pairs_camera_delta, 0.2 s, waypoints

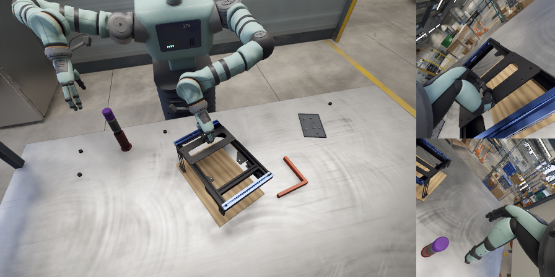R -404 -134 674, 4 63 77, 20 75 -63, 81, tips 13 -10 103, 18 89 104, 3 89 105. L -7 9 771, 2 69 72, -63 -55 55, 0, tips 15 -29 91, 16 -45 92, 6 -37 56. Base. Camera 744, -4 -64 -77

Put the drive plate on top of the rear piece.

R: position x=+0 y=+0 z=+0 | L: position x=+0 y=+0 z=+0 grip=+3 thumb thumb_x=+1 thumb_y=+3 thumb_z=+0 index index_x=+0 index_y=-3 index_z=+0 middle middle_x=+0 middle_y=+0 middle_z=+1 | base forward=+0 left=+0 turn_left=+0.0
